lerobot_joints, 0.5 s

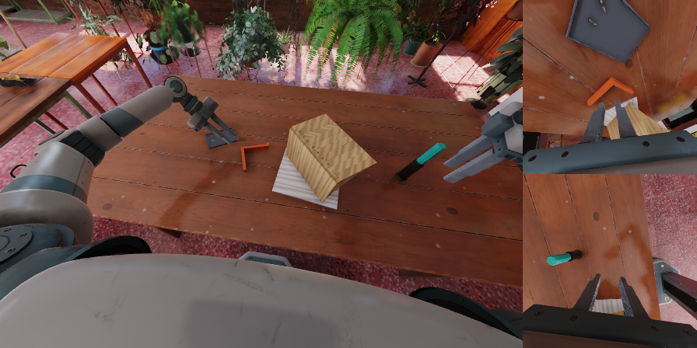R joints 106 80 -98 121 -83 96 -27, 453 -458 259, 0 0 -100, -93 36 0, 44. L joints 55 48 -58 86 108 -75 91, 616 216 105, -8 -68 -73, 91 -35 22, 24. Torso joints 700. Base. Camera 123 10 650, 52 8 -85, 15 -99 0
{"right_j1.pos": 106.4, "right_j2.pos": 79.6, "right_j3.pos": -97.7, "right_j4.pos": 120.8, "right_j5.pos": -83.3, "right_j6.pos": 95.6, "right_j7.pos": -27.4, "right_grip.pos": 34, "left_j1.pos": 55.0, "left_j2.pos": 48.4, "left_j3.pos": -58.4, "left_j4.pos": 86.4, "left_j5.pos": 107.7, "left_j6.pos": -75.4, "left_j7.pos": 91.0, "left_grip.pos": 19, "t1.pos": 699.7, "forward.pos": 0.0, "left.pos": 0.0, "turn_left.pos": 0.0}

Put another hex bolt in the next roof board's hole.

{"right_j1.pos": 106.4, "right_j2.pos": 79.5, "right_j3.pos": -97.8, "right_j4.pos": 120.8, "right_j5.pos": -83.3, "right_j6.pos": 95.6, "right_j7.pos": -27.4, "right_grip.pos": 34, "left_j1.pos": 46.8, "left_j2.pos": 53.1, "left_j3.pos": -53.2, "left_j4.pos": 74.2, "left_j5.pos": 114.8, "left_j6.pos": -64.5, "left_j7.pos": 101.7, "left_grip.pos": 19, "t1.pos": 699.8, "forward.pos": -0.1, "left.pos": 0.1, "turn_left.pos": 0.0}
